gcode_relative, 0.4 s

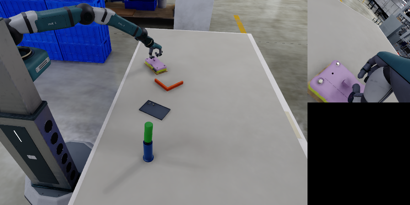R 575 -570 828, 1 0 -100, 64 -76 0, 8, tips 18 31 107, 18 63 108, 6 44 74. Base. Camera -704 -733 1551, 74 10 -66, 14 -99 0

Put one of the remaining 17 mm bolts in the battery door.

G91 G1 X-16.8 Y-14.1 Z19.3 A-0.7 B0.5 C-0.3 S7.9
